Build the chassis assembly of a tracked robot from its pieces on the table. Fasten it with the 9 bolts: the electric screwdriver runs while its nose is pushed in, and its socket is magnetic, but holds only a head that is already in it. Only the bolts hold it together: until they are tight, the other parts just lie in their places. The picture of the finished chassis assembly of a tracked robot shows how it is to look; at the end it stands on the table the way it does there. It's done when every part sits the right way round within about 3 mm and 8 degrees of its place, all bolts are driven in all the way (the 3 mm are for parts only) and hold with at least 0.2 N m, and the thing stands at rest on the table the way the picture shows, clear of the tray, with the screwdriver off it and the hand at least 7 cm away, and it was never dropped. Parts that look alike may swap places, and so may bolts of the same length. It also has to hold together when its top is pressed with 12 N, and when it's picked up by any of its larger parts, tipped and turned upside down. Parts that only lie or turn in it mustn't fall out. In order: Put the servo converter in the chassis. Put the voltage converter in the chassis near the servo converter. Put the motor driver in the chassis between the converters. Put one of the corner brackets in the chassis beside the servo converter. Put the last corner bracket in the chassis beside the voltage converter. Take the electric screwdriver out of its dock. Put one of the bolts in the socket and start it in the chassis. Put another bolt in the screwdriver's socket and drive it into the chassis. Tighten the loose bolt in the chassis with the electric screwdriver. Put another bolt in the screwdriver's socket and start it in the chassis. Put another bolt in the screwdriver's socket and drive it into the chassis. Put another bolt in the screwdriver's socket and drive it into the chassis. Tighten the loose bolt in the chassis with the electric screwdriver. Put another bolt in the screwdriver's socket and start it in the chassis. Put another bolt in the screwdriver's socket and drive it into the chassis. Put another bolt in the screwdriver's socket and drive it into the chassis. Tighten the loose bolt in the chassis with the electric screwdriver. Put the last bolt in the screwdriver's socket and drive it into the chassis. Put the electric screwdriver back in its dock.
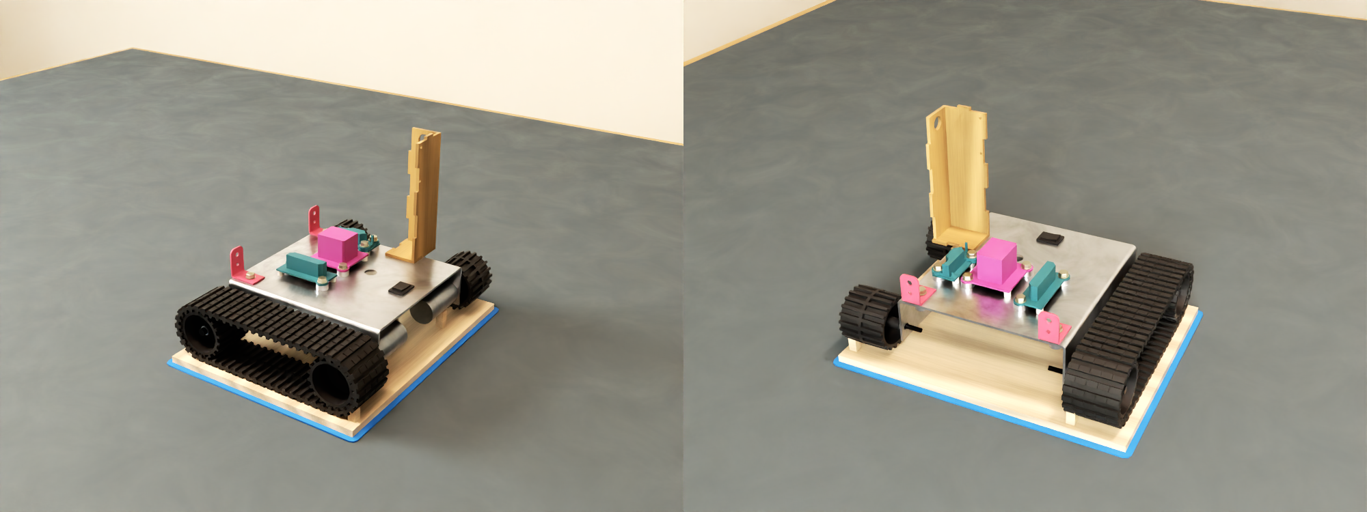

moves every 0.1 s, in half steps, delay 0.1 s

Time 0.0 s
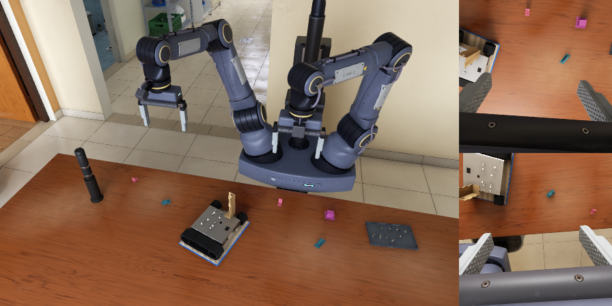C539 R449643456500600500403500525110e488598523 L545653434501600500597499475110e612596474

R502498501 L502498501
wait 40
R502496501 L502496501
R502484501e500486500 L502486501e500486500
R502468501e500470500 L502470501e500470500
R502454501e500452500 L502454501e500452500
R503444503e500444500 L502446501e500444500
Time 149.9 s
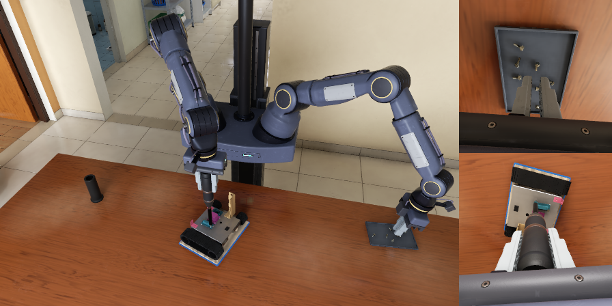C539 R480674421501600500403500525032e454583488 L634727419482598504480501402009e611614462

L498508500
hold
hold
hold
hold
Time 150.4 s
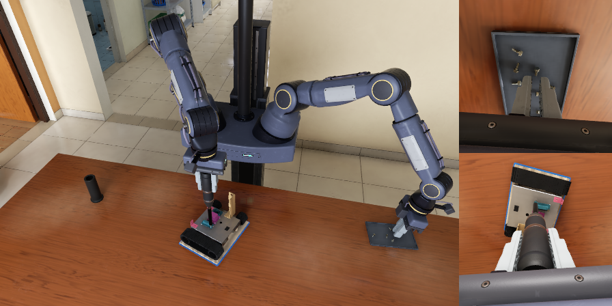C539 R480674421501600500403500525032e454583488 L634728419483598504480501402009e611615461

hold
hold
hold
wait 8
R499498502 L499502502
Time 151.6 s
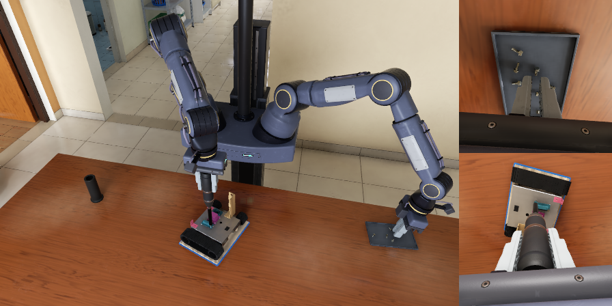C539 R480674421501600500403500525032e454583488 L634728419483598504480501402009e611615461

R499500502 L499506502
L499508502
R499500502 L499508502
L499506502
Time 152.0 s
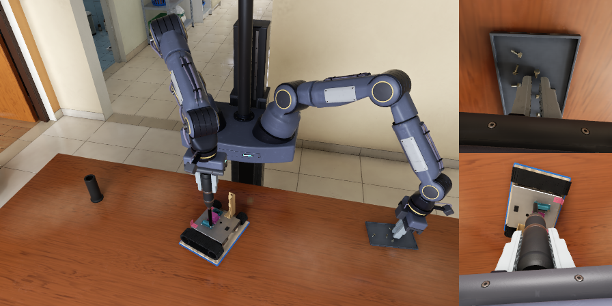C539 R480675421501600500403500525032e454583487 L634730419483598504480501402009e612616461

R499500502 L500504502
R499500502
R499502502 L499500502
R499502502
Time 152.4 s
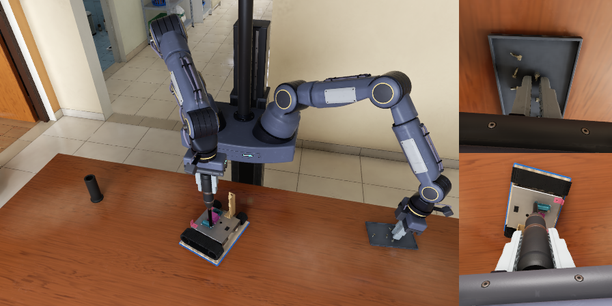C539 R480676421501600500403500525032e455583487 L634731419483598504480501402009e612616461

hold
hold
L499498502500502498491
hold
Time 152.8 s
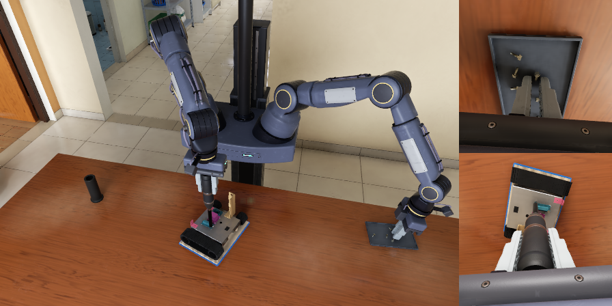C539 R480676421501600500403500525032e455584487 L634731419483598504479501402009e612616460

L498498500500500500500
hold
hold
hold
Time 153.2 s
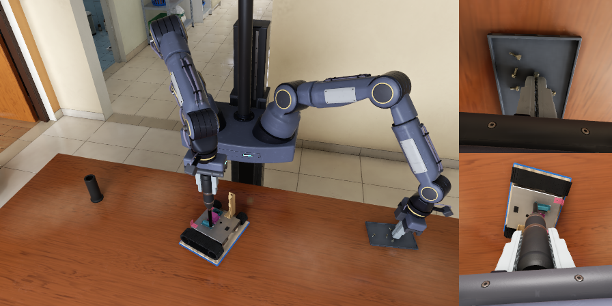C539 R480676421501600500403500525032e455584487 L634731419483598504479501402002e612616460

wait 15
R497498503
R496498501
R496496501
R496496501
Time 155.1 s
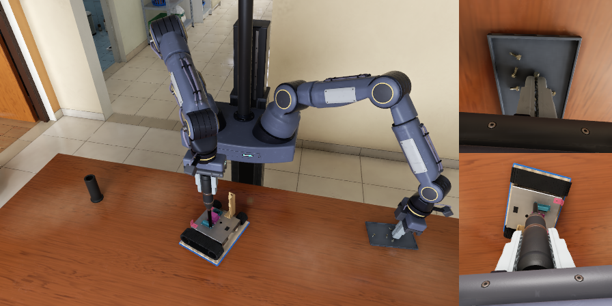C539 R480676421501600501403501525032e454584487 L634731419483598504479501402002e612616460

R497498503
R499500502
R499500502
R499500502
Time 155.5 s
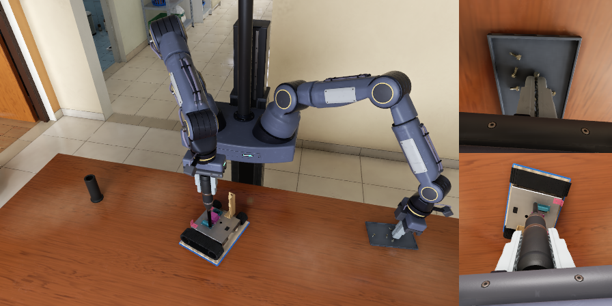C539 R480677420501600500403500525032e454584487 L634731419483598504479501402002e612616460

hold
R499500502
hold
R499498504
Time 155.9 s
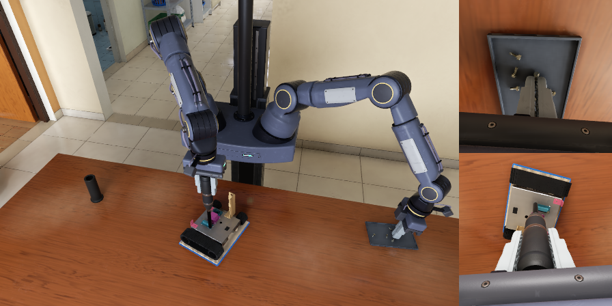C539 R480677420501600500403501525032e454584487 L634731419483598504479501402002e612616460

hold
R499498502
hold
hold
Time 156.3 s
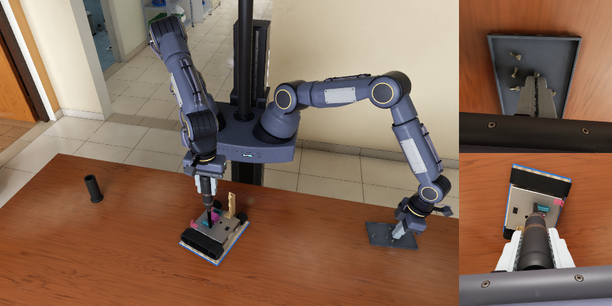C539 R480677420501600500403501525032e454584487 L634731419483598504479501402002e612616460

hold
hold
R499500502
hold
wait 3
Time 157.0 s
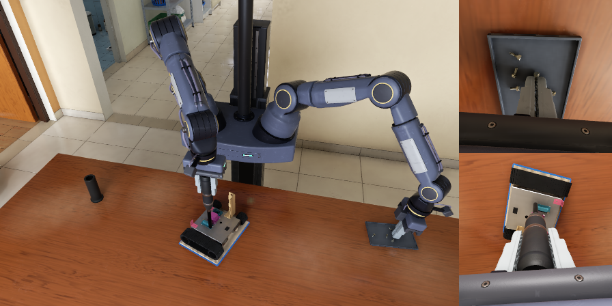C539 R480677420501600500403501525032e454584487 L634731419483598504479501402002e612616460

hold
hold
hold
hold
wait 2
